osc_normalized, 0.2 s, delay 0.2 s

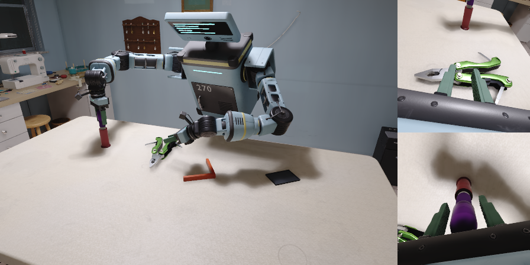R 594 -352 140, 0 0 -100, -31 -95 0, 55. L 542 17 109, 10 -89 -44, -99 -11 -1, 30. Base. Camera 1366 670 601, -78 -47 -40, -52 86 0

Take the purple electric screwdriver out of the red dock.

[0.000, 0.000, -0.003, 0.000, 0.000, 0.000, 1.00, 0.000, 0.000, 0.000, 0.000, 0.000, 0.000, 0.46, 0.000, 0.000, 0.000]
